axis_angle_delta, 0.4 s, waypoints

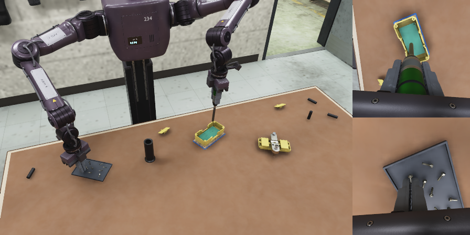R 486 -372 779, 5 5 -100, -63 77 0, 2. L 455 243 989, -1 -2 -100, 100 1 -1, 30. Base. Camera 1356 -212 1736, -73 22 -65, 30 95 -1

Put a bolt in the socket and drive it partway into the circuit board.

right position: -0.4 2.2 3.0; rotation: 0.02 -0.07 1.00 13.2; gripper: 0.0
left position: -0.1 -0.4 -0.2; rotation: -1.00 0.00 0.00 10.5; gripper: 0.0
base: 0.0 -0.1 0.0
